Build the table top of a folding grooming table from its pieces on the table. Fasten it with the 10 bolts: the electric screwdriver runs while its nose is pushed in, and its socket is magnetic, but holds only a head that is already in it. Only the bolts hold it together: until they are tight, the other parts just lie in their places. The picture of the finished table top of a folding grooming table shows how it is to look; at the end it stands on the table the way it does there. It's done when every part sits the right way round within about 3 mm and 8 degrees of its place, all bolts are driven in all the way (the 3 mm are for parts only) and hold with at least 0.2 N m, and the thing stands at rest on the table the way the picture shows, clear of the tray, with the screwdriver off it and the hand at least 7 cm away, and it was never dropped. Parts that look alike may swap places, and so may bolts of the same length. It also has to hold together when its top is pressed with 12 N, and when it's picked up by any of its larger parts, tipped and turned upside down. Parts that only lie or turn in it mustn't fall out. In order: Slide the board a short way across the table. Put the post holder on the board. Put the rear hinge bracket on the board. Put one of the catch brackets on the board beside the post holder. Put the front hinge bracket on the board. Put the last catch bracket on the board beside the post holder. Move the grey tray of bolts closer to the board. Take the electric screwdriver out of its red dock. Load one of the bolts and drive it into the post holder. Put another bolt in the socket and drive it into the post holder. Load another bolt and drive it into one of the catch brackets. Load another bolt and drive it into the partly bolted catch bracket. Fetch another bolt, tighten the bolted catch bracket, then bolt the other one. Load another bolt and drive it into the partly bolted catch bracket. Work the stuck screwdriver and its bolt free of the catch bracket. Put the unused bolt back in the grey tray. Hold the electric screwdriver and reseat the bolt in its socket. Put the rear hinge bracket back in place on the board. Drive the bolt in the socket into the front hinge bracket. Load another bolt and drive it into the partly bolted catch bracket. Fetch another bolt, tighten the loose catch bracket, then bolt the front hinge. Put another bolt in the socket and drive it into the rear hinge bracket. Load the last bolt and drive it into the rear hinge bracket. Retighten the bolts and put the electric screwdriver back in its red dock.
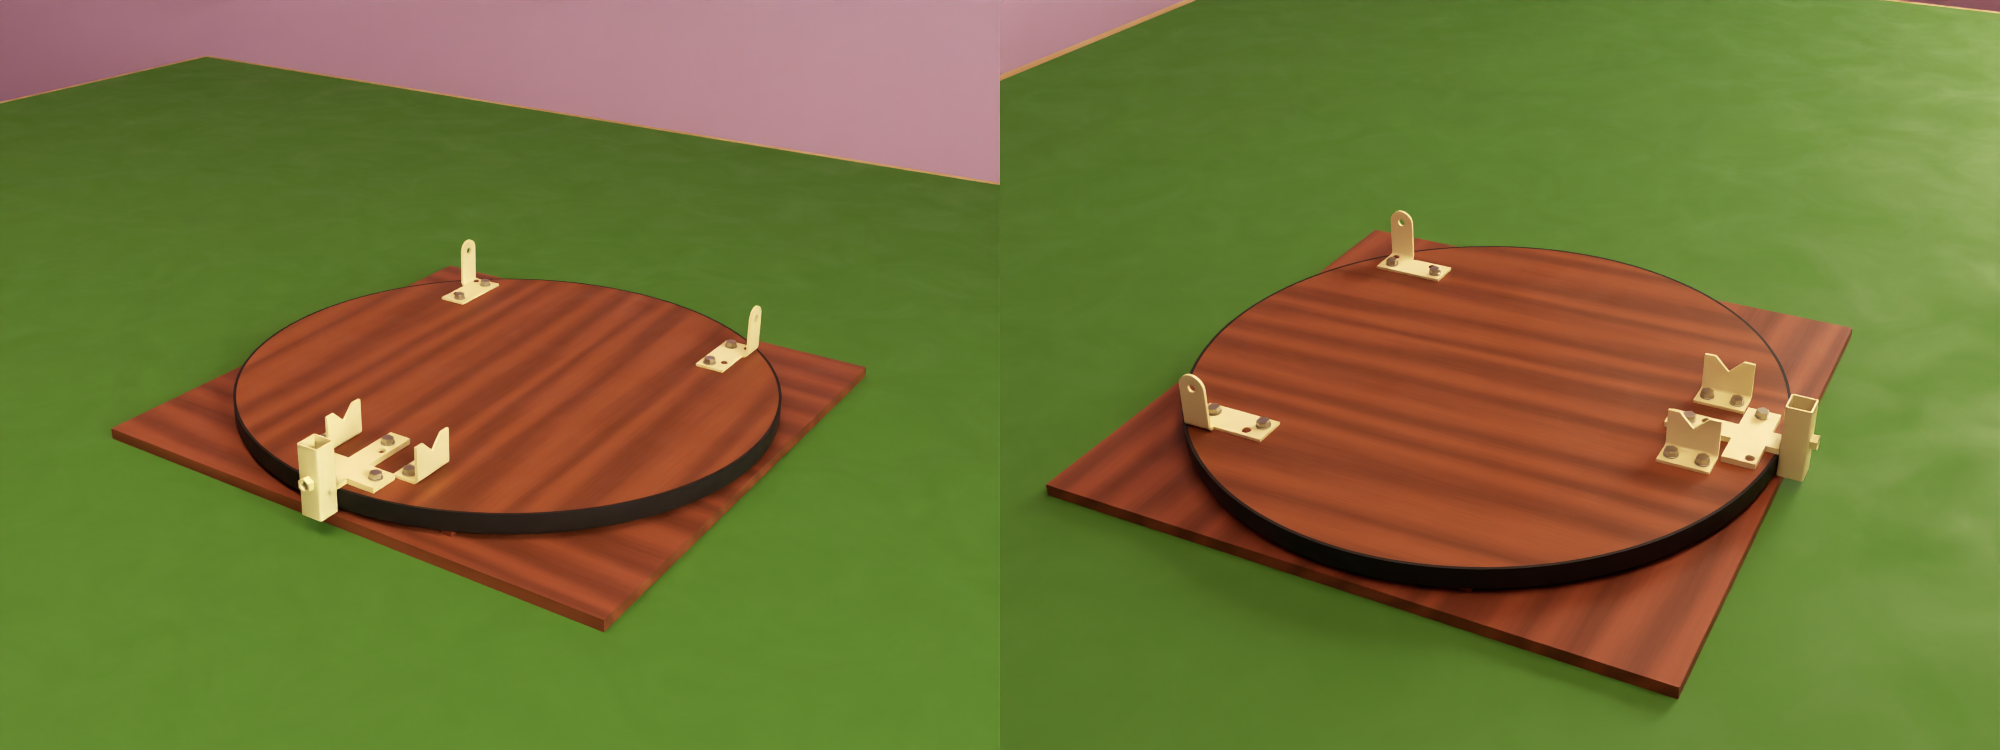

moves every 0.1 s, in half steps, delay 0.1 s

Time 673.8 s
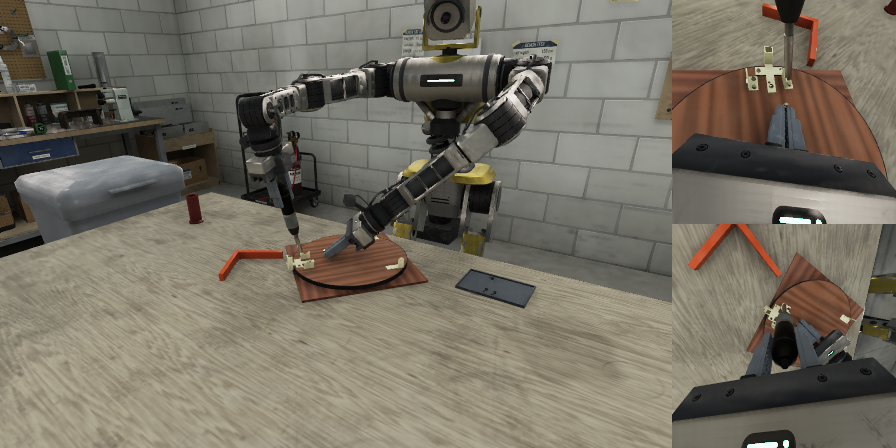C522 R467575475517597518554476581030e480519533 L490614482421562504506502600002e587534472

R495508496506542508500
R495508496506540508500
R495508496506536505500
R495508496504526505500
R493506498502518503500
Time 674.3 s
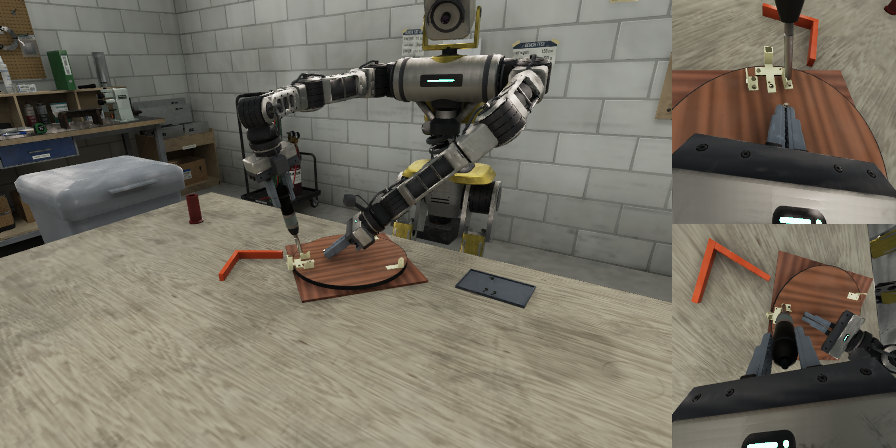C522 R467575475517597518579476556030e480519533 L490614482421562504506501600002e587534472

hold
hold
R495508496
hold
hold
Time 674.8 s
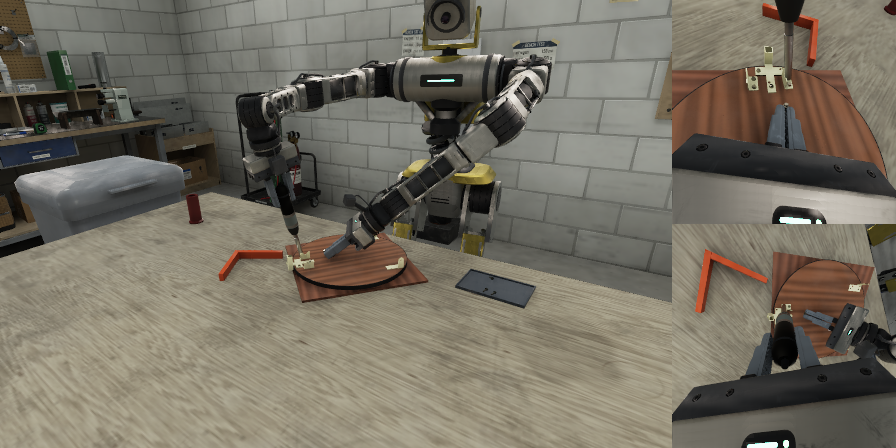C522 R467575475517597518584477550029e480519533 L490614482421562504506502600002e587534472

hold
hold
hold
hold
hold
